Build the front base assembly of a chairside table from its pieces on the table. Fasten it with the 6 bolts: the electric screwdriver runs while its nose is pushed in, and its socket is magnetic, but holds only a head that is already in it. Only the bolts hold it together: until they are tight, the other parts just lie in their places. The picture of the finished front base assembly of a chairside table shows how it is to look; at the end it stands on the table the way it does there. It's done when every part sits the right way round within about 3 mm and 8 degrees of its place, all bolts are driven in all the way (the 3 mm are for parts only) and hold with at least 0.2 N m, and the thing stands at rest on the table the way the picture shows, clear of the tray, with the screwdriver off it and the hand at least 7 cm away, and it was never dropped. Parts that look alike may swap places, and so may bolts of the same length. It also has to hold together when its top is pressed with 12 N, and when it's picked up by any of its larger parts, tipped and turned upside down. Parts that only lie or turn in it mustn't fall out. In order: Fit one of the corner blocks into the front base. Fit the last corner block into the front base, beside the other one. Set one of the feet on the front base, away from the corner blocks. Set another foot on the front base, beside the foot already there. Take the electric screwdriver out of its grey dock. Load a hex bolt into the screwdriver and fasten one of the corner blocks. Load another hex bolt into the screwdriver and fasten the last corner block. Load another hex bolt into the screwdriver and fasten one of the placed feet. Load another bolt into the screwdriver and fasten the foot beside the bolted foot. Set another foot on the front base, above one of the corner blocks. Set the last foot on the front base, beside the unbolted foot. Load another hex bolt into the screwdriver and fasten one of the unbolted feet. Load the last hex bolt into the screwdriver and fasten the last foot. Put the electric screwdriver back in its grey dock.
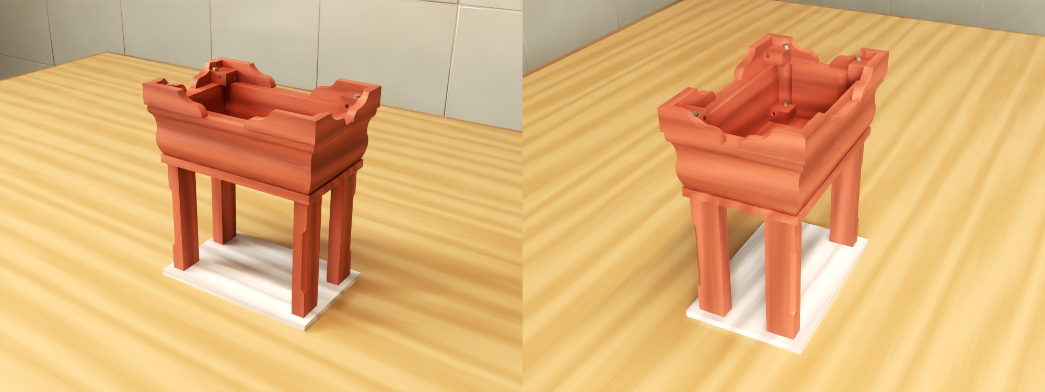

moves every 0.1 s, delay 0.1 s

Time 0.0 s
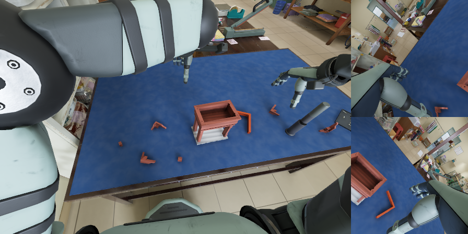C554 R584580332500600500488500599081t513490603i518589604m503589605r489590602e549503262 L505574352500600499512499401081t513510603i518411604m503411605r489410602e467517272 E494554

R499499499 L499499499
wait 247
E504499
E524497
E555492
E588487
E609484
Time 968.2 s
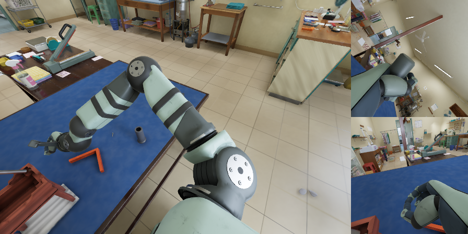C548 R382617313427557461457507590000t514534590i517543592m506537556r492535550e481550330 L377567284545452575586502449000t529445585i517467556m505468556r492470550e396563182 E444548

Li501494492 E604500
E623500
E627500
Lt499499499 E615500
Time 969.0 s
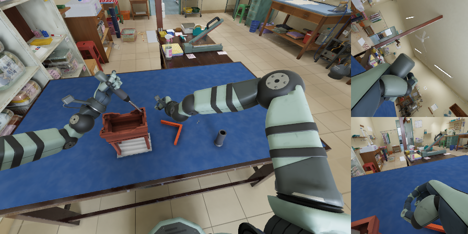C548 R478617373422557526536507593000t514534590i517543592m506537556r492535550e559550313 L454567357586452518522502402000t529445585i517467556m504468556r492470550e393563273 E490548

hold
Lr499491494
hold
Lt499499500
Lm501493493
Li500494492
hold
Lt500498499
hold
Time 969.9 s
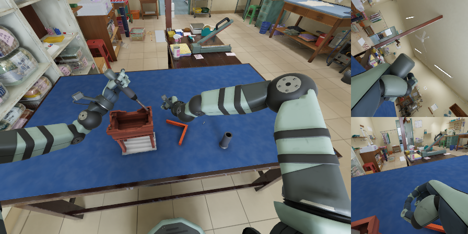C548 R483617374423557529539507592000t514534590i517543592m506537556r492535550e562550311 L458567358586452516519502402000t529445586i517467556m505468556r491470550e394563277 E492548

Lm500493492
Li501494492
hold
hold
Lr498491494
hold
hold
hold
hold
Lm499493492r500491494
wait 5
Lm501494492
hold
hold
hold
Lt499498498
hold
hold
hold
Lr499491495
Li501494493
Lt499499500
hold
hold
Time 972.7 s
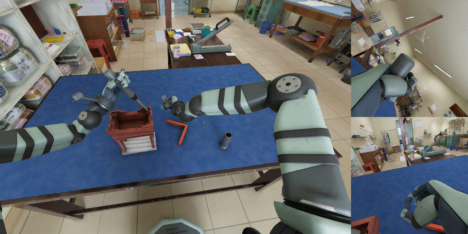C548 R483617374423557529539507592000t514534590i517543592m506537556r492535550e562550311 L458567358586452516519502402000t529445586i517467556m505468556r492470551e394563277 E492548

hold
Li501494492
Lm499494491r500492494
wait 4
Lm500493492
hold
hold
hold
Lm501493492
hold
Lt500498499r499492494
hold
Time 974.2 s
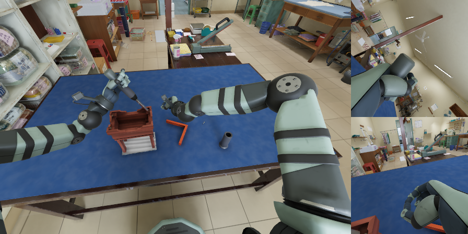C548 R483617374423557529539507592000t514534590i517543592m506537556r492535550e562550311 L458567358586452516519502402000t529445586i517467556m505468555r492470550e394563277 E492548

hold
hold
hold
hold
Lt499499499
Lm499493492
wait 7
Li500494492m501493493
hold
hold
hold
hold
hold
hold
Lm500493492
Li501494491
Lr499491494
hold
Lt500498499
hold
Li501494492
Lm499493492
hold
hold
hold
hold
hold
R502498499 L501496499m501493492
R507497500 L502492499
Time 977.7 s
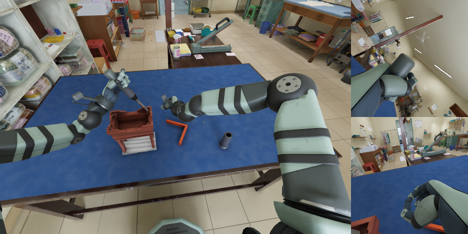C548 R483617374423557529539507592000t514534590i517543592m506537556r492535550e562550311 L458567358586452516519502402000t529445586i517467556m504468556r492470550e394563276 E492548

R513496501i500498499 L499486498
R521495501499501499500t500499499i499502499m500500502r500500502 L492482497499500501500
R528495499496502498500t500495500i499507500m500500505r500499504 L484480496499500502500
R535498496494504497500t500493501i498509500m500500502r500499504 L475477495499499504500
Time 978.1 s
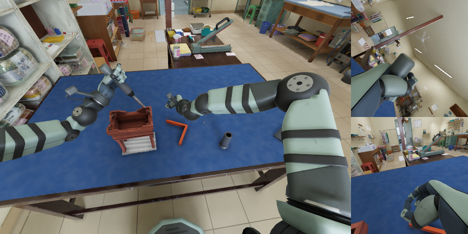C548 R490616374424558529540508591000t514534590i516544591m506537557r492535551e566549310 L456561358586452516519501402000t529445586i517467556m505468556r492470550e393559274 E492548

R540501495492506496500t500494501i499507501m500500502r500499503 L467478494499498507500
R544504494489508495500m500500502 L461482493498497510500
R544506493487510494500r500500501 L457486492497496512500
R543508491487511494500 L455489492497496514500
